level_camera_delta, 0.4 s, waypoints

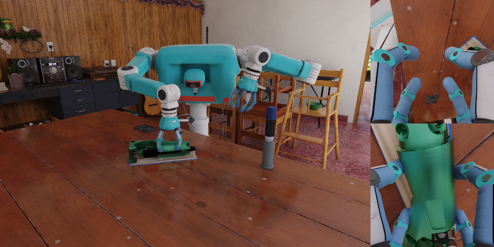R -70 398 970, -1 100 0, -70 -1 -72, 86, tips 0 -47 123, 38 0 123, 0 52 124, -49 0 123. L 219 257 1024, -28 96 6, 8 9 -99, 45, tips 0 29 124, 30 0 123, 0 -30 123, -29 0 123. Base. Camera 1216, -1 30 95, 100 2 0

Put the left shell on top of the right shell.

R500501502500500501485t500521496i469500488m500466494r534500491 L500500500500500500501t500499500i500500500m500500500r500500500 B500500500
